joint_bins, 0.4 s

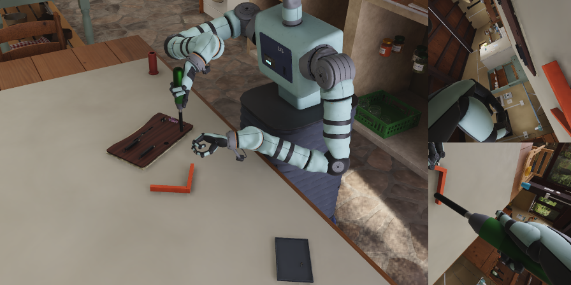R joints 85 24 -50 107 60 -111 20, 556 40 315, 80 -38 -47, 34 92 -17, 0, tips 57 79 66, 17 28 69, 4 21 57. L joints 9 23 -30 122 -15 -30 -18, 498 105 104, 94 18 -28, -27 91 -31, 0, tips 14 -33 90, 16 -44 92, 6 -36 59. Torso joints 207. Base. Camera 1012 1149 1003, -40 -70 -59, -87 49 0

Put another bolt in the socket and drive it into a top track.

128 128 128 128 128 128 128 0 128 128 128 128 128 128 128 128 128 144 115 109 117 109 116 110 0 128 128 128 128 128 128 128 128 128 128 128 128 128
